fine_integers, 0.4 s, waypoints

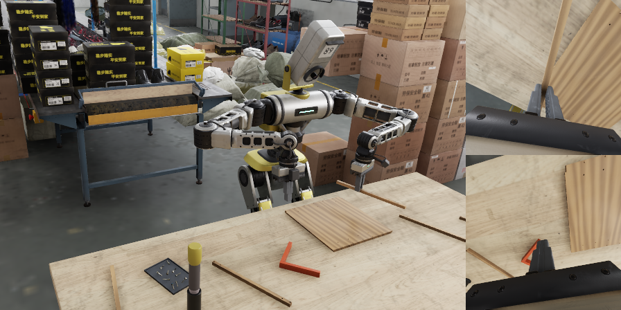R 382 -261 152, 15 0 -99, 0 100 0, 0. L 346 125 92, -1 1 -100, 33 -94 -1, 10. Base. Camera 1479 -1127 897, -80 46 -39, 48 88 5
38208,-26133,15200,-25,29939,-51,0,34572,12517,9177,-30895,-5229,62,956,0,0,0

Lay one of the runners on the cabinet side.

38131,-26120,15124,-10,29932,-87,0,35036,7128,6177,-31379,-259,95,76,-62,0,0
